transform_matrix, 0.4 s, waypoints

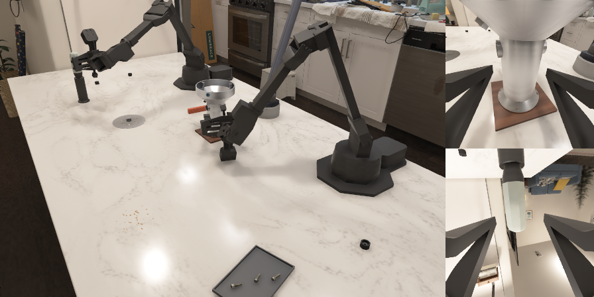R 567 -471 183, 27 -94 -21, 96 27 1, 58. L 276 82 89, -32 -94 -14, -95 32 -1, 64. Camera 831 974 565, -47 -73 -49, -84 54 0
right matrix: -0.045 0.962 0.271 0.567 0.205 0.274 -0.940 -0.471 -0.978 0.013 -0.209 0.183; gripper: 0.058
left matrix: -0.051 -0.947 -0.318 0.276 -0.128 0.322 -0.938 0.082 0.991 -0.007 -0.137 0.089; gripper: 0.064

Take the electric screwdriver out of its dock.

right matrix: -0.046 0.961 0.272 0.567 0.206 0.276 -0.939 -0.471 -0.977 0.013 -0.211 0.183
left matrix: -0.050 -0.946 -0.320 0.261 -0.129 0.323 -0.937 0.039 0.990 -0.006 -0.138 0.084
